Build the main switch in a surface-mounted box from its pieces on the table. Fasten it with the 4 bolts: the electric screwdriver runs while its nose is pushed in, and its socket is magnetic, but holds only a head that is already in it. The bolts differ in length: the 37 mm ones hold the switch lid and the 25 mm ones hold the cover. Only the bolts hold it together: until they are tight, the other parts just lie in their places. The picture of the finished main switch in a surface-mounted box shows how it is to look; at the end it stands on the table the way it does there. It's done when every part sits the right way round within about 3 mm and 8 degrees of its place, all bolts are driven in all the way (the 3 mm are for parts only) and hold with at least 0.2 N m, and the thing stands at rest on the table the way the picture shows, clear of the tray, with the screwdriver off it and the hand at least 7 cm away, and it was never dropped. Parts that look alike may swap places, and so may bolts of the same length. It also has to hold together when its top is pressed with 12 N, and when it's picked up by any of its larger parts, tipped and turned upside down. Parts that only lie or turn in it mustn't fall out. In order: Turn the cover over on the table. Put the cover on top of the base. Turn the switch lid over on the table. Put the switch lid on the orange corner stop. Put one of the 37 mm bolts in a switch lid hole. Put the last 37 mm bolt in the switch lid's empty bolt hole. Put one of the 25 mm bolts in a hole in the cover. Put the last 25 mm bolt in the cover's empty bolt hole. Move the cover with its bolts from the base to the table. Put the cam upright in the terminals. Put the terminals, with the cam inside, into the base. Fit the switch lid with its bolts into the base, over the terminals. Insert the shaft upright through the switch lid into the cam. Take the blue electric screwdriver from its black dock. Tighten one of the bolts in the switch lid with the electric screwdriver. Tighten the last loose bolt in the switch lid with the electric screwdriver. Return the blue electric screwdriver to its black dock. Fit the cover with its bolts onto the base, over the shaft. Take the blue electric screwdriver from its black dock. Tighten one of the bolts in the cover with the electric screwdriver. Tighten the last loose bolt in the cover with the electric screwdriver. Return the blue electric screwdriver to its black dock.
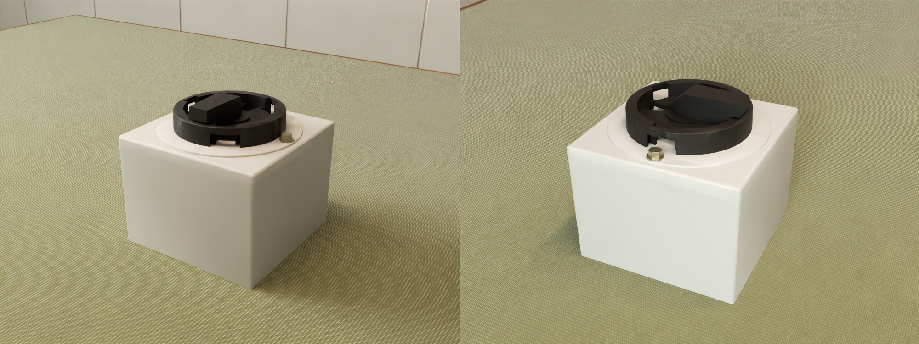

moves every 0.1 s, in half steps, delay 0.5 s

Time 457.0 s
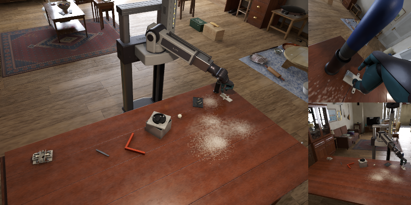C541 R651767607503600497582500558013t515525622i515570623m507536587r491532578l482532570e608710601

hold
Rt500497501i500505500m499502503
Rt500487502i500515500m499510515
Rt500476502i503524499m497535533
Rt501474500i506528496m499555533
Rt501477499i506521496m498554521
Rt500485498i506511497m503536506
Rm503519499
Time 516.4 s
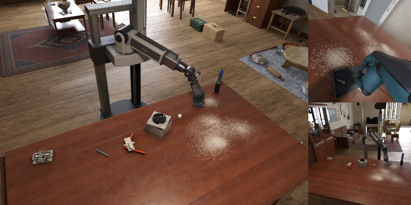C541 R594767580508598519559511420000t519541604i520554603m507533575r492529568l483531560e549708601

R495484489504506495500
R497484488504506495500
R495484486502504497500
R495484486501504496500
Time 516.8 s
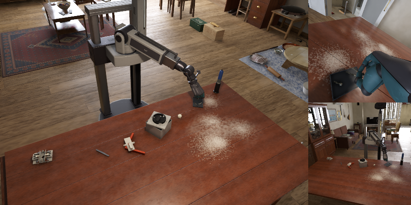C541 R593763578513597521556510418000t519541604i520554603m507533575r492529568l483531560e547706600

R495484489502506494500
R495484489504506495500
R494484488502504497500
R495484486501504496500
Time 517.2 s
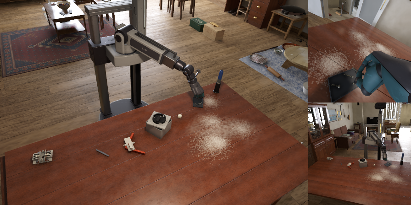C541 R593760576516596522553510416000t519541604i520554603m507533575r492529568l483531560e545704598

R497484488502506494500
R495484489504506495500
R495484489502504497500
R495486489502504497500
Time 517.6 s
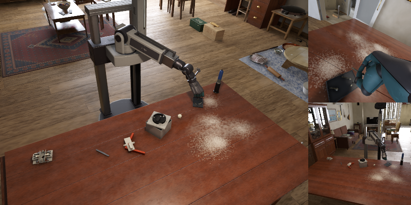C541 R592756574520595523550510414000t519541604i520554603m507533575r492529568l483531560e544701597

R495486489502506497500
R497484488502506494500
R497484488502504494500
R495484489504504495500
